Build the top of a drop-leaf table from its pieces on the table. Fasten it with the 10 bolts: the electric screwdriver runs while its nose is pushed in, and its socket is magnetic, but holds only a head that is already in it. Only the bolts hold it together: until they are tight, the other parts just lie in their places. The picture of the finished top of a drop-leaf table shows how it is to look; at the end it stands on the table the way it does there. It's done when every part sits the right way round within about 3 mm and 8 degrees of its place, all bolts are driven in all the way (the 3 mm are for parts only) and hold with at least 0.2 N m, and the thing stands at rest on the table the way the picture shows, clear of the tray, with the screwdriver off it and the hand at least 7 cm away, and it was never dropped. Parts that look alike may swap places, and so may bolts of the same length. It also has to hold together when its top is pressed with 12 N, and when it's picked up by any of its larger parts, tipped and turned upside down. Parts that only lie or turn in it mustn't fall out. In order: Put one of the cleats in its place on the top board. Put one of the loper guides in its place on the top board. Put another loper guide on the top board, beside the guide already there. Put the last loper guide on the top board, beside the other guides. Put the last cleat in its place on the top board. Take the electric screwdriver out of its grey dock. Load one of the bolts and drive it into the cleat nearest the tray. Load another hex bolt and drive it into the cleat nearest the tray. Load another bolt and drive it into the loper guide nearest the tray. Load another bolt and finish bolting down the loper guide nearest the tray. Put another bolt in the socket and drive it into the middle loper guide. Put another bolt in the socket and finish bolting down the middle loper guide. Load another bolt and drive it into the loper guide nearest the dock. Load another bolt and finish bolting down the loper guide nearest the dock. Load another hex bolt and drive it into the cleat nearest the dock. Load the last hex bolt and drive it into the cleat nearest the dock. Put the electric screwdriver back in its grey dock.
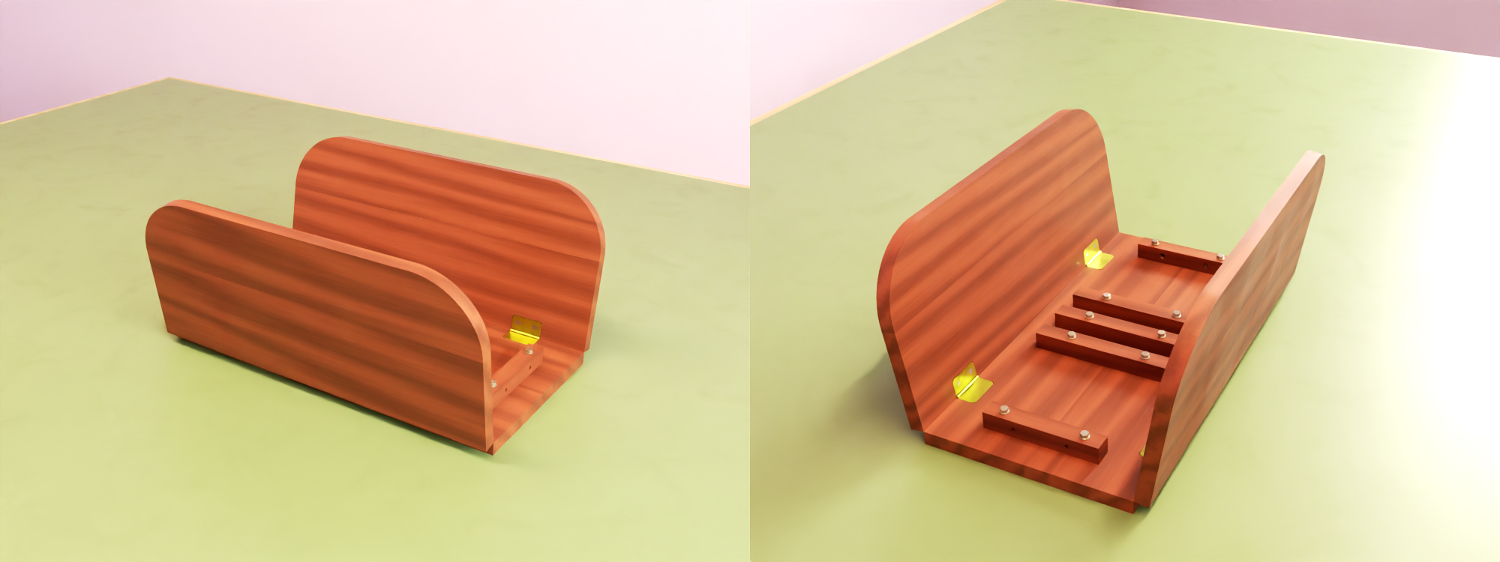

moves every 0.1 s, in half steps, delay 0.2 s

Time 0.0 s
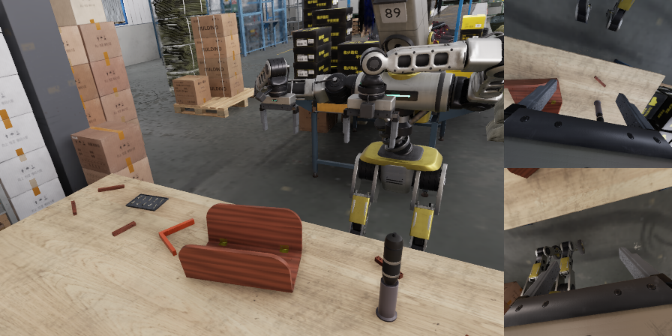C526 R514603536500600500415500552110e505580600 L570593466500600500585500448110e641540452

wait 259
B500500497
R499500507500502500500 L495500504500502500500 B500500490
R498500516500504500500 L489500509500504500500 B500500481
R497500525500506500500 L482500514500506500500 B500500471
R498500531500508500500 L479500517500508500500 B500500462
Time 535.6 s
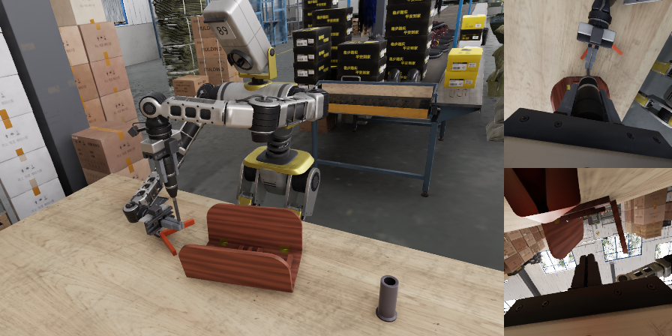C526 R429651471586500448552500586002e404634566 L428608471499600500552500586038e499567469

R498486501
R497476499
R497474499
R499482498
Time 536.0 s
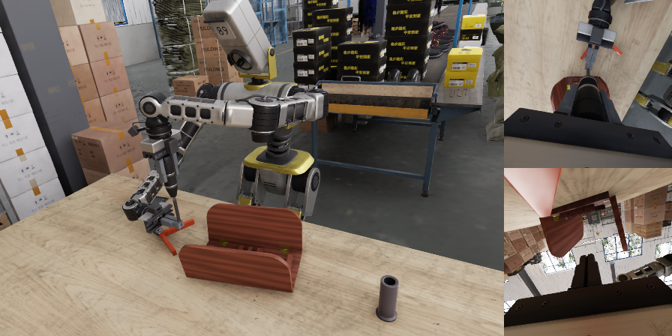C526 R429650471586501448552500586003e404634567 L428608471499600501552500586038e499567469

hold
hold
R502494499
R502504499
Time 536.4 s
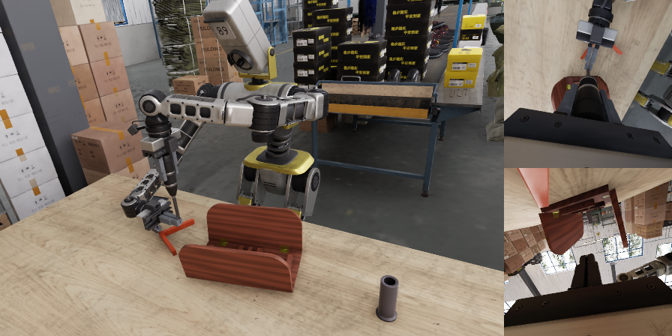C526 R428647471585502448552500585003e403633567 L428607471500600500551500586038e499566470

R503508501
R503506501
R502502499499500498500
hold
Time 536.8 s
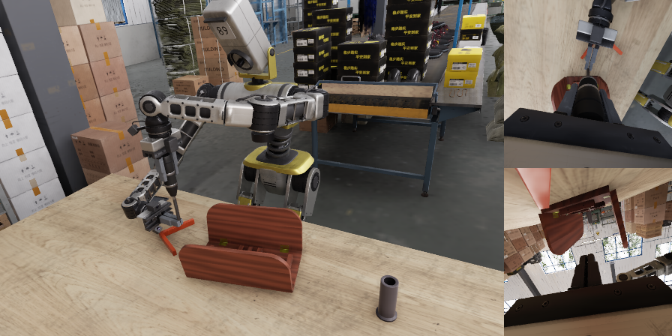C526 R429648471586501448552500586003e403633567 L428608471500600500552500586038e499567470

R500498500
hold
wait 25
R500500500500500500515
R500500500500500500511
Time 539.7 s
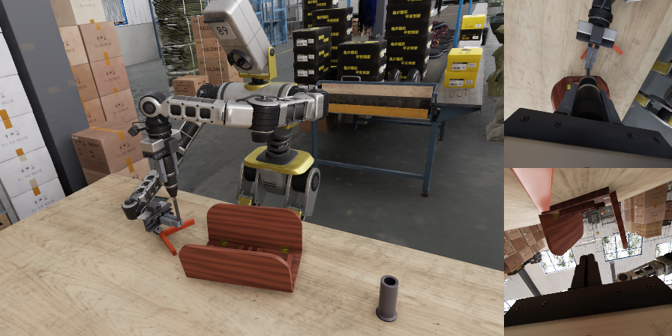C526 R429648471586500448552500586002e403634567 L428608471500600500552500586038e499567469

hold
R501502502
hold
hold
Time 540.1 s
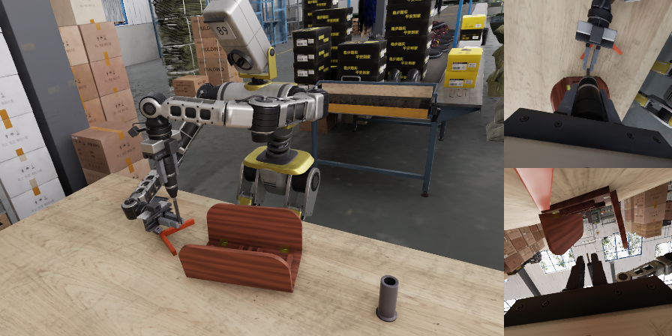C526 R429648471586500448552500586013e403633567 L428609471500600501552500586038e499567469

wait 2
R493500505 L500488500
R473500518 L501468502
R455502533504500500500 L511458495500506500500
R446508554517500506500 L537470479500520500500
